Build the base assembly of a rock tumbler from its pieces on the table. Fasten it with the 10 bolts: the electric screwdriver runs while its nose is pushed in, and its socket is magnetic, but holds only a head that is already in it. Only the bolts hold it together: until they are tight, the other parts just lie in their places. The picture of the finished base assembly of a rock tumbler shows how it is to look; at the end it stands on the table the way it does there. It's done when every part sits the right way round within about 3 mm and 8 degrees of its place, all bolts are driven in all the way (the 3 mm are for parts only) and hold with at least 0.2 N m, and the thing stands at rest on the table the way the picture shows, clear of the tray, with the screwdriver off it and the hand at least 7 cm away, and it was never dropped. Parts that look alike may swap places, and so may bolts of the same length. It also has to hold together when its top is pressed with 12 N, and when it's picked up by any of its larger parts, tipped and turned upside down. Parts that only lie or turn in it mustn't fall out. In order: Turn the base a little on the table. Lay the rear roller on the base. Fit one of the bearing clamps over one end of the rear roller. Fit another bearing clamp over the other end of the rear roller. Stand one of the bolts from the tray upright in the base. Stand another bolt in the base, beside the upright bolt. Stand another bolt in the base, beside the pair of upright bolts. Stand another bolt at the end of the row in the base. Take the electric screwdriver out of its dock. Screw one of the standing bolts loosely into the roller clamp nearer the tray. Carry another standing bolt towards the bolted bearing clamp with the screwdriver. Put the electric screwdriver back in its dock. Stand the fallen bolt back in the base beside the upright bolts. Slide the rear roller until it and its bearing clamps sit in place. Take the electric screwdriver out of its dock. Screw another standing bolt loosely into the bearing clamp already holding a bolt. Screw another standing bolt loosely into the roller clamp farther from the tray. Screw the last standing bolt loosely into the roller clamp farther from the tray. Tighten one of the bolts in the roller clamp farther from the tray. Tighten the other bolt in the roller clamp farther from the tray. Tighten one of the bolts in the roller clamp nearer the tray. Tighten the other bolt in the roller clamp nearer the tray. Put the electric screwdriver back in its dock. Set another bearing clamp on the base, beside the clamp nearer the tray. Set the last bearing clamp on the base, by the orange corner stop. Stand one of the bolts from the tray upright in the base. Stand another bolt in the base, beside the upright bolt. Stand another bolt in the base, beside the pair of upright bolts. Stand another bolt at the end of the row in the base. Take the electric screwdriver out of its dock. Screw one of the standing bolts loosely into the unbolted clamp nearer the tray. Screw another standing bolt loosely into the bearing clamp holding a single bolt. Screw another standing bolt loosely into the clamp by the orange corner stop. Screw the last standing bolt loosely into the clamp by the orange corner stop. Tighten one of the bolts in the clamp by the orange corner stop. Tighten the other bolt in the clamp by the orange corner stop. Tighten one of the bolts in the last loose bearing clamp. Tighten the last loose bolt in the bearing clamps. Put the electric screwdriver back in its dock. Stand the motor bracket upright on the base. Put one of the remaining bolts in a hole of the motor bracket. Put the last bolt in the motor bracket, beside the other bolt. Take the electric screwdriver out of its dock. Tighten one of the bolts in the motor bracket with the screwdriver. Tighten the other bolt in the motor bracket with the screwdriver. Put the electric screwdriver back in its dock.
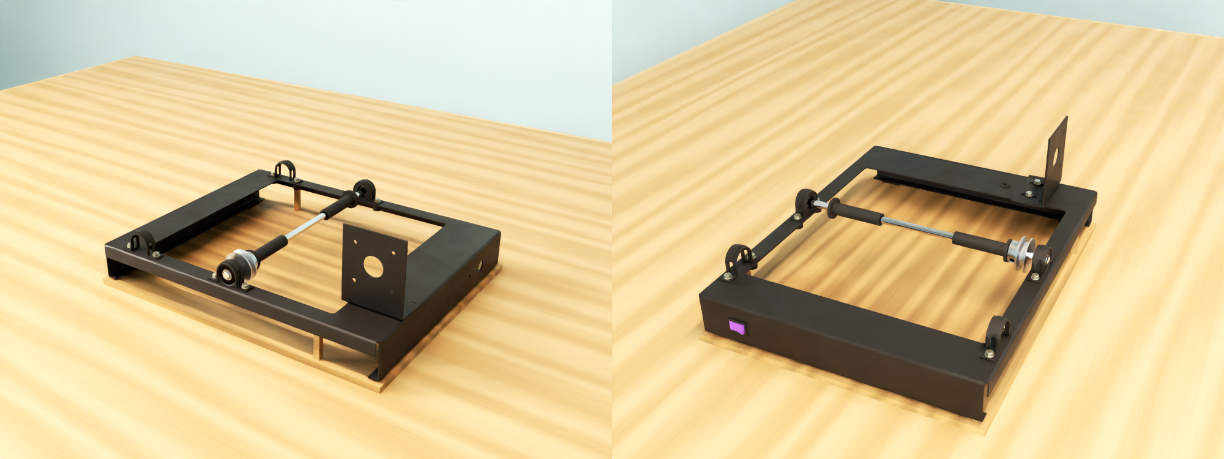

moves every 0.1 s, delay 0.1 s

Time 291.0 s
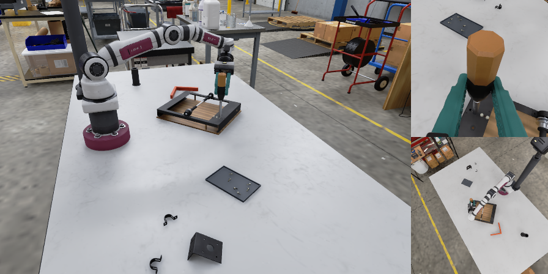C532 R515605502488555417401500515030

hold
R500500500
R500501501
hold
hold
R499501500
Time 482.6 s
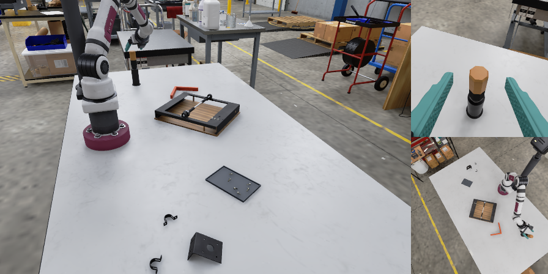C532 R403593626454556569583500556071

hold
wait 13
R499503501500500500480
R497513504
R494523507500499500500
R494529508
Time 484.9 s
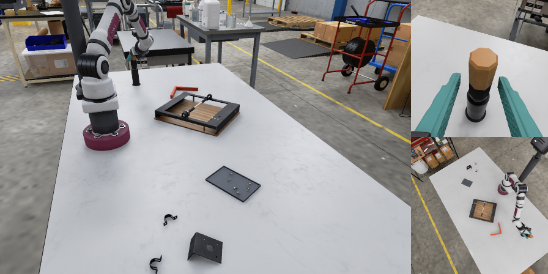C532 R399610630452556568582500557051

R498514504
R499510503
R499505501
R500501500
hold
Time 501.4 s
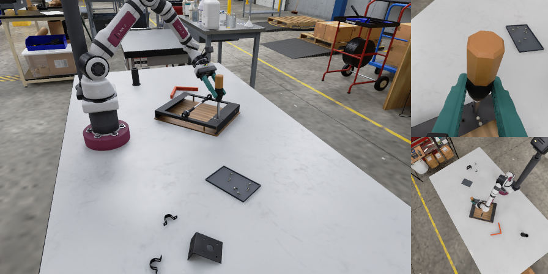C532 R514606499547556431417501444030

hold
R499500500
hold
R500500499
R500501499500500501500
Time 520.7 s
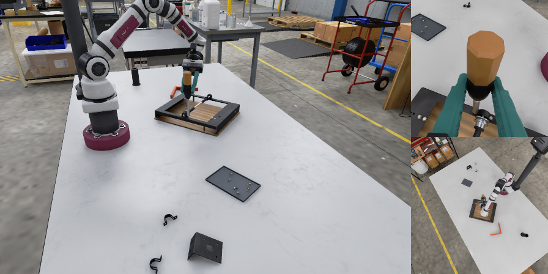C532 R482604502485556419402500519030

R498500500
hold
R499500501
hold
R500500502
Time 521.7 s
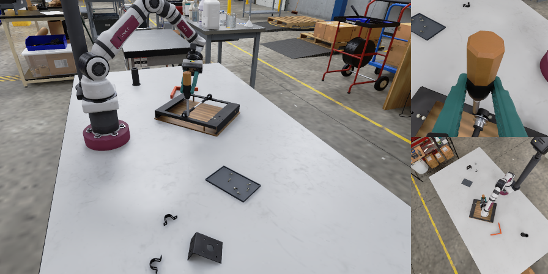C532 R481604502484556419402500519030

hold
hold
hold
hold
hold
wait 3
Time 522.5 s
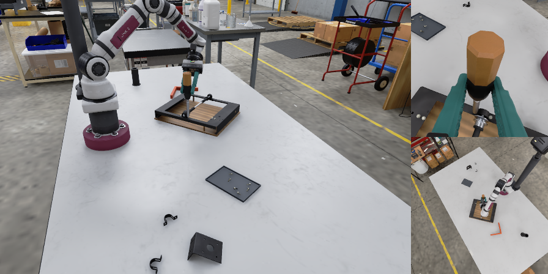C532 R481604502484556419402500519030

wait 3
R500500501
R501501501
hold
R501500499
R501500498
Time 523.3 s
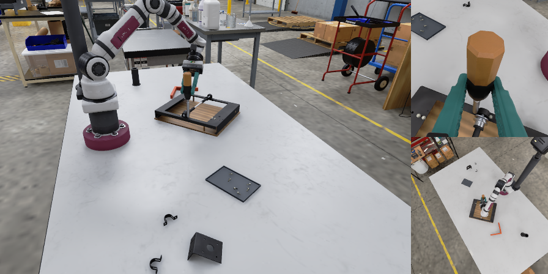C532 R482605502484556419402500519030

R500500498
R499500499
R498500499
R498501500
hold
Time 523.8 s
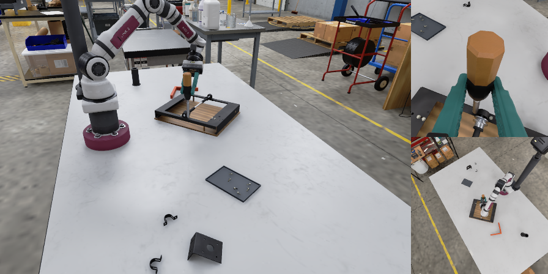C532 R481605501485556419402501519030

R498500501
R498500501
R499500502
R501501502
R501500502
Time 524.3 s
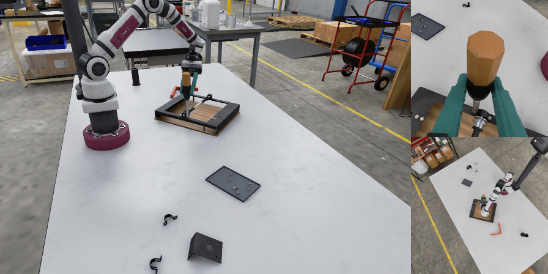C532 R481605502485556419402501519030

R501500501
R501501499
hold
hold
R500500499
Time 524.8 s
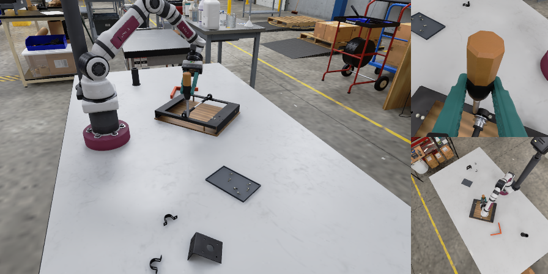C532 R481605502484556419402500519030

hold
hold
hold
hold
hold
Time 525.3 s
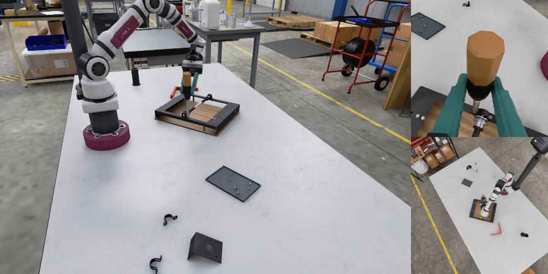C532 R481605502485556419402500519030

hold
hold
hold
hold
hold
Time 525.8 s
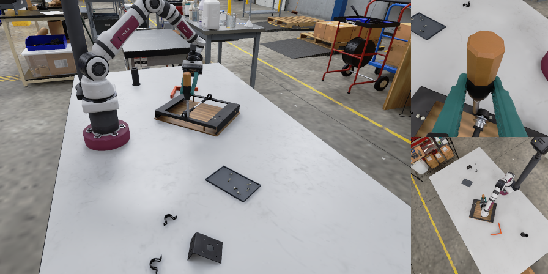C532 R481605502485556419402500519030

hold
hold
hold
hold
hold
hold
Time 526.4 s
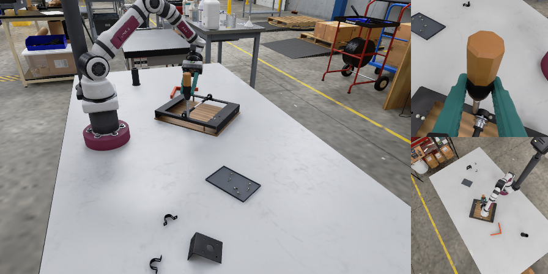C532 R481605502485556419402500519030

hold
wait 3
R500499500500500501500
hold
hold
hold
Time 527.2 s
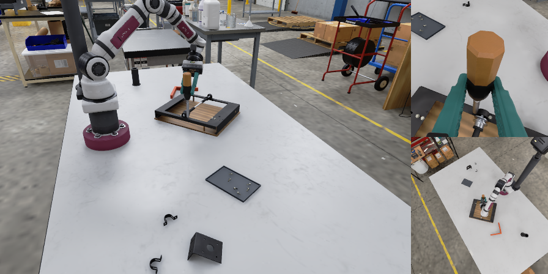C532 R481605502484556419402500519030

hold
hold
hold
hold
hold
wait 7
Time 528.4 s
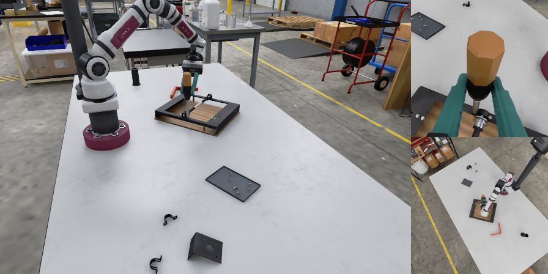C532 R481605502484556419402500519030

hold
hold
hold
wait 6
R500500500
R500501500
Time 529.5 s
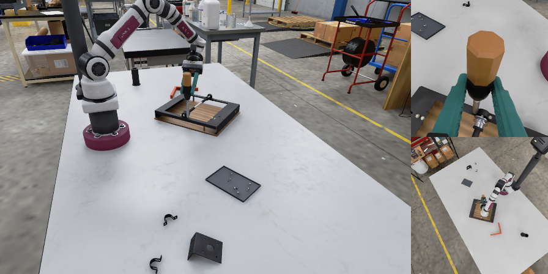C532 R481605502484556419402500519030

R500502500
R500503500
R500504500
hold
R499503500
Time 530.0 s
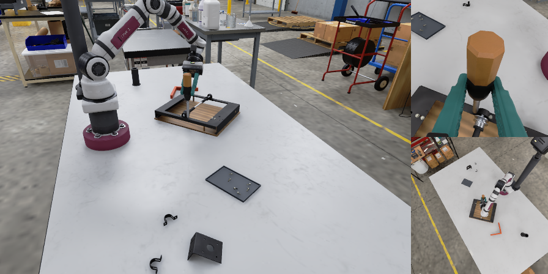C532 R482605502484556419402500519030

hold
hold
hold
hold
hold
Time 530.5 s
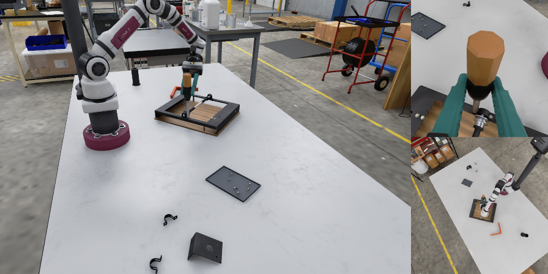C532 R481606502485556419402500519030

hold
hold
R500499500
R500488500
R500480500
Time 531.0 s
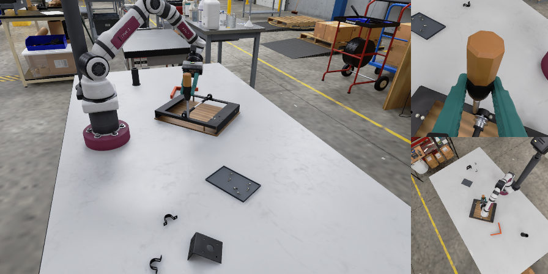C532 R481605502484556419402500519030

R500484500
hold
hold
hold
hold
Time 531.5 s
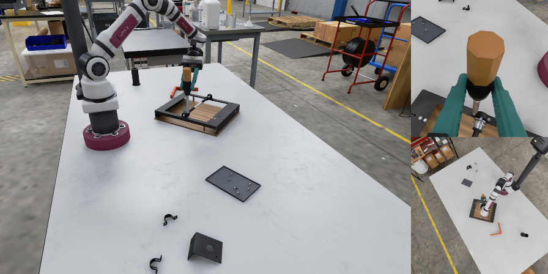C532 R481600502484556419402500519030

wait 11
R500493500
R500483500
R500481500
R500489500
hold
hold
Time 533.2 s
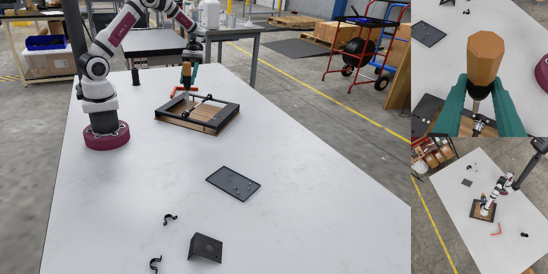C532 R481594502484557419402500519030

hold
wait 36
R501500500
R512500500500497499500
R527500500501493499500
R538501498501490500500
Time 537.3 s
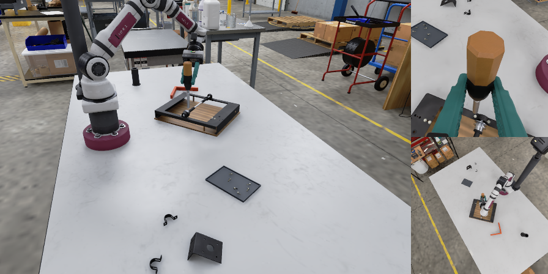C532 R483594502486556419402500517030

R543503496500489500500
R542503497499489499500
R538503498499490499500
R531502498499491499500
R523501498499493499500
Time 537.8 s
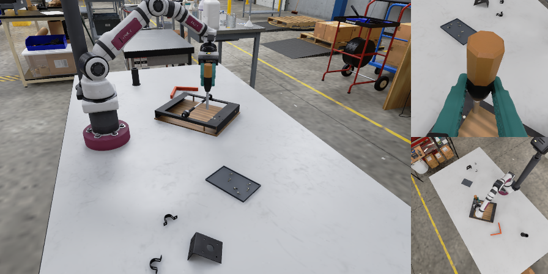C532 R504596501499557418400500501030

R514501499
R506500500500498500500
hold
hold
hold
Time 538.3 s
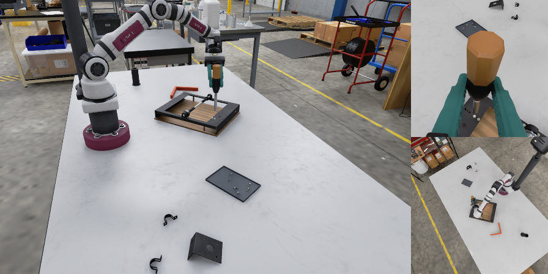C532 R510596500505556417400500494030

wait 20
R500501500
R500507500
R500512500
R499513501
R500511501
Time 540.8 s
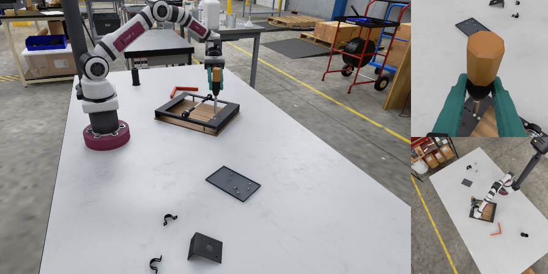C532 R510600500505556417400500494030

R500509501
R500507500
R500505500
R500503500
hold
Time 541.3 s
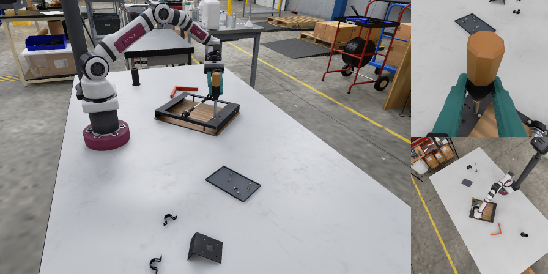C532 R510604501505556417400500494030

hold
R500500500
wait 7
R500500501
hold
hold
R500500500
hold
R500501500
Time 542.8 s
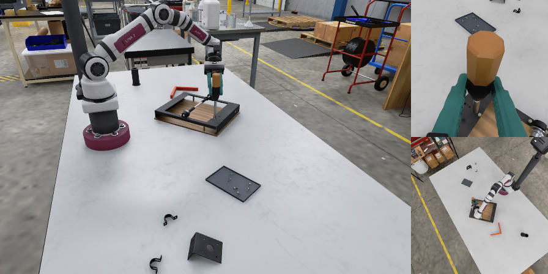C532 R510605501505556417400500494030

R501501500
hold
R500499501
R499500501
hold
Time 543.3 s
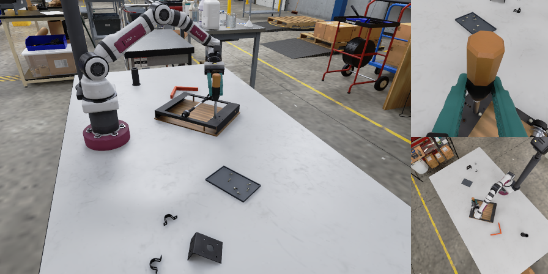C532 R510605501505556417400500494030

R499500500
hold
R499500499
R500500499
hold
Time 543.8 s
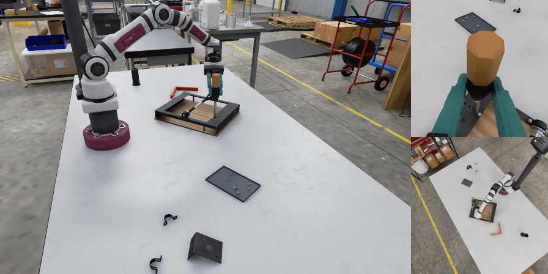C532 R510605501505556417400500494030

R501501500
hold
R500500500
hold
hold
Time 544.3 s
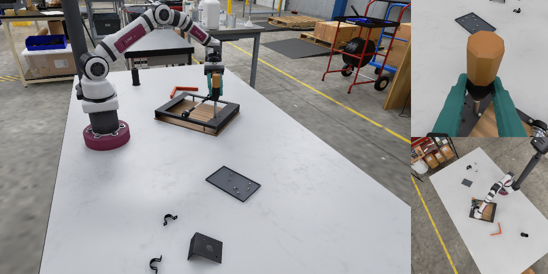C532 R510606501505556417400500494030

hold
hold
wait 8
R500501500
R500502500
hold
